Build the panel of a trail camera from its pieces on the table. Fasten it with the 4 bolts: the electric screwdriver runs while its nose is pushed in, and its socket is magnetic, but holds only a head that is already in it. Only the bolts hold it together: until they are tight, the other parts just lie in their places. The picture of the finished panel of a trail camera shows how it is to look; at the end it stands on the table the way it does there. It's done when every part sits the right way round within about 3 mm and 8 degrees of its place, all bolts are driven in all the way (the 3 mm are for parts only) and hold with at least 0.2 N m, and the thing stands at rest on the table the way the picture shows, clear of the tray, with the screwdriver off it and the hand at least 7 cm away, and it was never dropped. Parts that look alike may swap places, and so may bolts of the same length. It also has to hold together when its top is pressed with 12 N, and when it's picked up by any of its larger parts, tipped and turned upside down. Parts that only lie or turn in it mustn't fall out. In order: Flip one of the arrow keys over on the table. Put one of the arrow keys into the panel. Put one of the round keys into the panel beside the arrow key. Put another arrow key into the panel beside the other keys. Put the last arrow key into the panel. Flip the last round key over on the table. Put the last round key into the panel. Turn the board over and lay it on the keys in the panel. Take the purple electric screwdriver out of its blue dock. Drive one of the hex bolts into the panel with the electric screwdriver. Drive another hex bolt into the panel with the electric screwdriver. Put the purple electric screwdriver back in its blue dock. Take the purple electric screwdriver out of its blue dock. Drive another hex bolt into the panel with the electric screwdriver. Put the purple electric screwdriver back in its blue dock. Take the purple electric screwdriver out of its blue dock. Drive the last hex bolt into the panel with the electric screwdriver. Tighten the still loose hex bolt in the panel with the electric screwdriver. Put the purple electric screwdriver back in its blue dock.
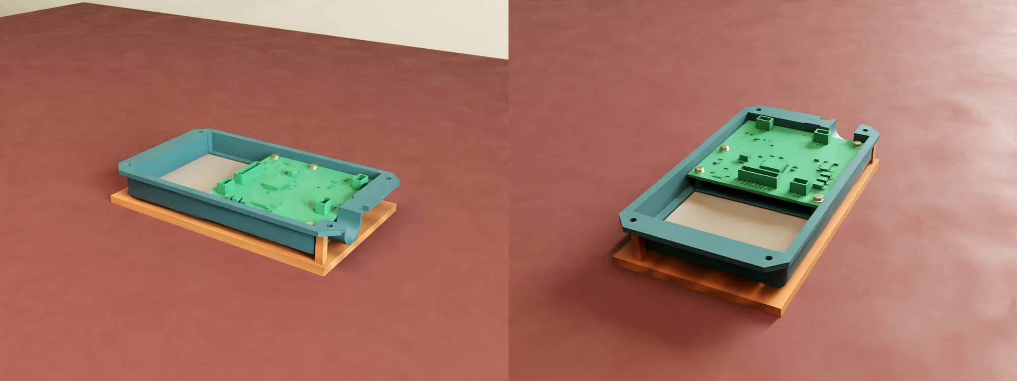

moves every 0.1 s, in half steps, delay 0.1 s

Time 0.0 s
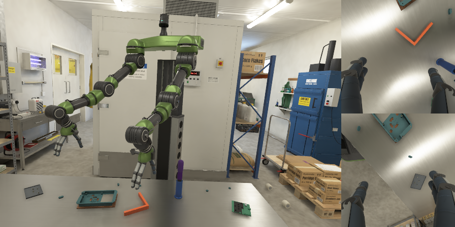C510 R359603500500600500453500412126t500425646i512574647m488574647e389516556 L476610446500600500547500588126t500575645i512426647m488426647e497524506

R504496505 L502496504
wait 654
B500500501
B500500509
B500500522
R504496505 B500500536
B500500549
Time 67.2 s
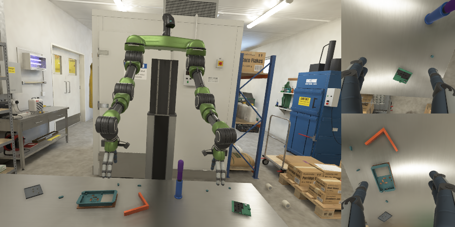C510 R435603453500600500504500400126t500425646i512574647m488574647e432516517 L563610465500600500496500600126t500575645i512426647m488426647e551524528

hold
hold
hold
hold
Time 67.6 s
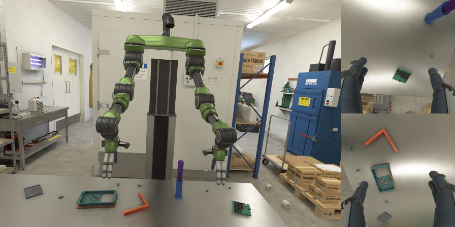C510 R434603453500600500504500400126t500425646i512574647m488574647e432516517 L563610465500600500496500600126t500575645i512426647m488426647e551524528

hold
hold
hold
hold
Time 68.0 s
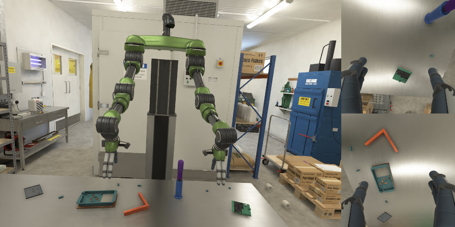C510 R435603453500600500504500400126t500425646i512574647m488574647e432516517 L563610465500600500496500600126t500575645i512426647m488426647e551524528

hold
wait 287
L493498502498500499500
L485502496496498499500
R500502507497502500500 L468508489490496497500
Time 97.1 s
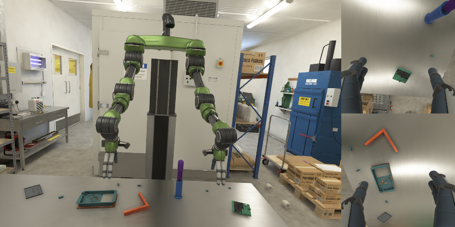C510 R435603453500600500504500400126t500425646i512574647m488574647e432516517 L563610465500600500496500600126t500575645i512426647m488426647e551524528

R497510510496508502500 L452514481484494498500
R496530515492516504500 L428522476478492496500
R494550521487526508500 L409530472472488497500
R493572530483538510500 L394538478470486497500
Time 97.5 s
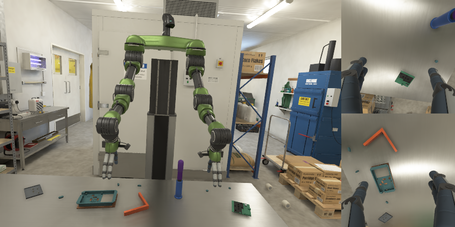C510 R434605453499600499500499400126t500425646i512574647m488574647e432519518 L557612461502600493493507600126t500575645i512426647m488426647e548526530

R493590540479550512500 L385542484468482499500
R493600550476560512500 L379544495470480503500
R492600557476566512500 L379546502471478506500
R494596565477570510500 L380546513474476508500
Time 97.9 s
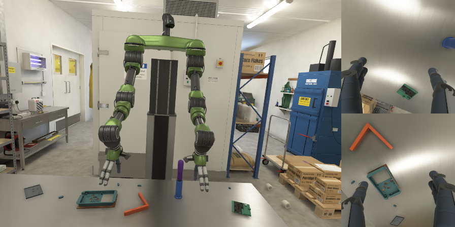C510 R433618458491599489476487404126t500425646i512574647m488574647e431530529 L539619457505597477485523596126t500575645i512426647m488426647e539533536

R495590574480574510500 L382548524476474509500
R496584582482574507500 L384548535479472512500
R497578588485576504500 L385548544480472513500
R501570593487576500500 L386548555482470514500
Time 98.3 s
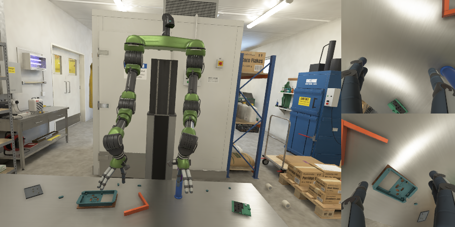C510 R432634468479597484441475423126t500425646i512574647m488574647e431542544 L519627459505593465470535589126t500575645i512426647m488426647e532539544

R503564597490576497500 L389548565485470516500
R506556599492576497500 L397548575490468517500
R508550603495576494500 L405546584491468518500
R512544604496576492500 L415544591493468520500
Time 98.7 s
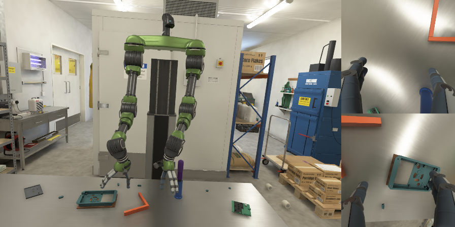C510 R431645484473596488415471456126t500425646i512574647m488574647e430551561 L501635468505590458453540579126t500575645i512426647m488426647e528545556

R518538606497576490500 L421544599496466519500
R523532607500574487500 L429542605499466522500
R527526608501574486500 L435542611502466521500
R528518606502574484500 L445540616504466521500
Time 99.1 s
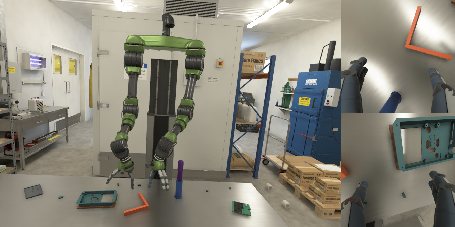C510 R434652501475597498403475497126t500425646i512574647m488574647e430555579 L487643483505590456435536567126t500575645i512426647m488426647e527550568

R531512603505572484500 L457538620504466521500
R528504593505564484500 L467536620507466520500
R526500579504556485500 L475534621509466522500
R520500560502542487500 L480528610510468520500
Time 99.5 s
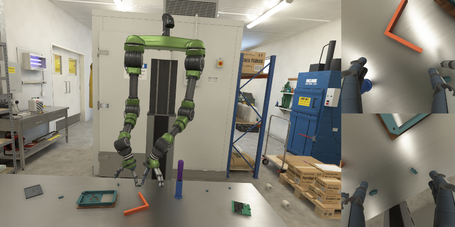C510 R438654517486599509408483535126t500425646i512574647m488574647e430556595 L478649502503591459419527553126t500575645i512426647m488426647e530554582

R514500541502530491500 L487522595510474517500
R509500524502518494500 L492514571509480512500
R505500514 L497510550507486508500
L497506530504492505500
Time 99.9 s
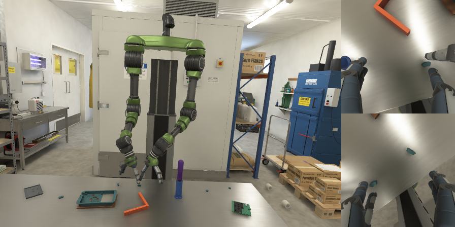C510 R441654526494599512416488553126t500425646i512574647m488574647e430556604 L475653518501593464410516540126t500575645i512426647m488426647e535556592

L500504517
L500500507
hold
hold
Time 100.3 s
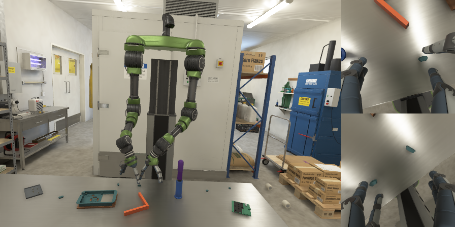C510 R441654526495599513417488554126t500425646i512574647m488574647e430556604 L475654522500594466408513537126t500575645i512426647m488426647e537556594

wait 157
L502500501
R502506501 L502506497
R503514502 L503514490
R504524501 L502522484
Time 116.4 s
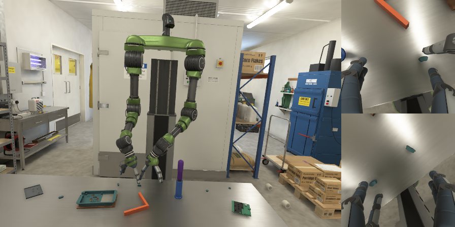C510 R441655526495599513417488554126t500425646i512574647m488574647e430556604 L475655522500594465408513537126t500575645i512426647m488426647e537556594

R503530502 L500526480
R503526502 L500522483
R502520507 L501514486
R503512510 L502508491
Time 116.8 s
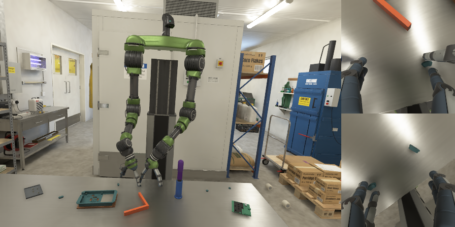C510 R442659526494599513417488554126t500425646i512574647m488574647e430556602 L475659518500594466408513537126t500575645i512426647m488426647e534556589

R502508511 L501504496
R502504511
R502502511
R502500511 L500500503
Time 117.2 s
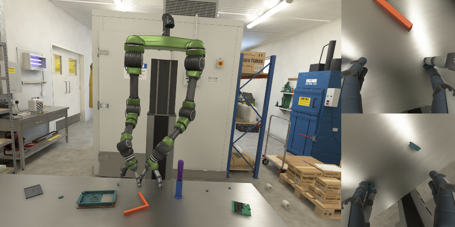C510 R442661528495599513417488554126t500425646i512574647m488574647e429556602 L475660517500594465408513537126t500575645i512426647m488426647e533555588

R500500510 L501500506
R500498510 L501500508
R500496510 L501500508
R501494508 L501498508
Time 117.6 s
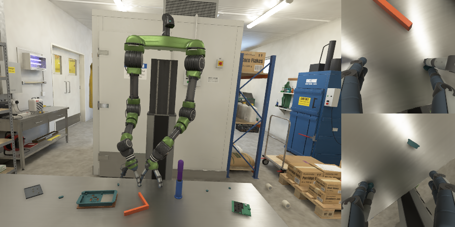C510 R442661529495599513417488554126t500424645i512574647m488574647e429556603 L475660518500594466408513537126t500575645i512426647m488426647e533555588

R503492510
R502492511 L502498507
R502492511 L500500507
R500494513 L501500508
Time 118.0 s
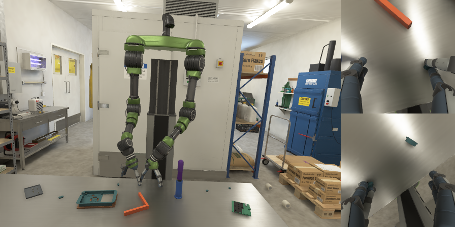C510 R442660530495599513417488554126t500424645i512574647m488574647e429555605 L475659519499594466408513537126t500575645i512426647m488426647e533555589

R500494513t500501501 L501500508
R502494514 L501502508
R502494514t500502501 L501502508
R502496514t500503501 L501502508t500499500
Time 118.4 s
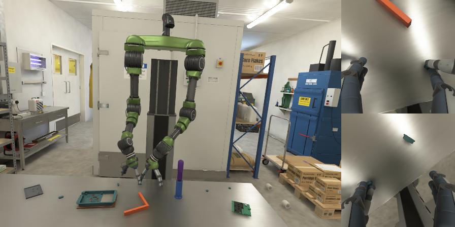C510 R442659532495599513417489555126t500423645i512574647m488574647e429555607 L475660520500594465408513537126t500575645i512426647m488426647e534556590

R501496516 L501502508
R501498516 L500502510
R501498516 L500500510
R500500513t500503501 L500500510
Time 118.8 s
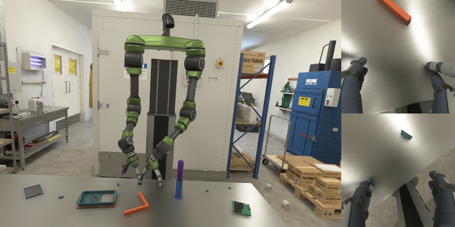C510 R442658534495599513417489554126t500424645i512574647m488574647e429555610 L475660521500594466408513537126t500575645i512426647m488426647e534556590

R500500513 L500500510
R500500513 L500500513t500500501
R500500513 L502500514
R500502513 L502498517
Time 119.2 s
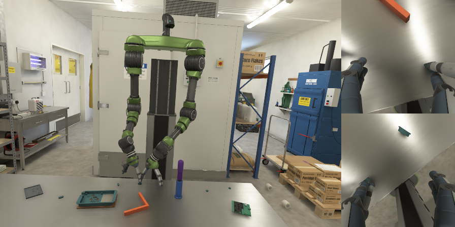C510 R442658536495599513417489554126t500426646i512574647m488574647e429554611 L475660523500594466408513537126t500576645i512426647m488426647e535556591

R500502513t500501500 L501498518
R500502513 L503498520
R500502513 L502498521t500499500
R500500510 L503492520
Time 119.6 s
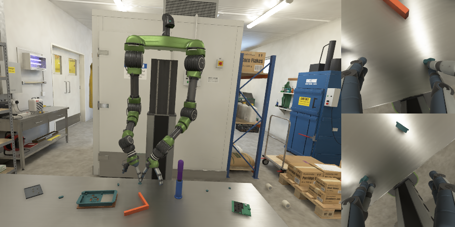C510 R442658538495599513417489554126t500426645i512574647m488574647e429554612 L476660526500594466408513537126t500575646i512426647m488426647e536556593

R501498508 L501486518
R500488500t500500501 L501476516
R500478493t500499500 L500468513
R500470480 L500466510
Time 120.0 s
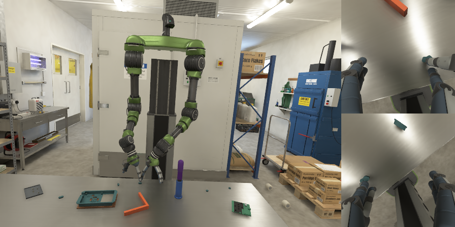C510 R442658538495599513417489554126t500426646i512574647m488574647e429554614 L476658528500594466408513537126t500574646i512426647m488426647e538556596

R497470470 L500468510
R498472463 L501478508
R498478466
R500484477
